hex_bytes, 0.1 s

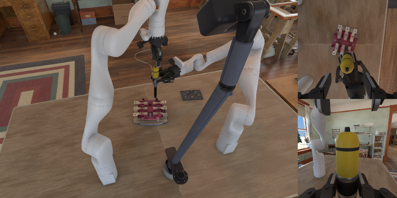R 34 706 864, -87 0 -49, -49 0 87, 35. L 31 579 863, 0 100 0, -25 0 97, 62. Camera 989, -1 71 70, 100 1 0

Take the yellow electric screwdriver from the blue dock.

800800800800800800FEB80D7FA893800800800464
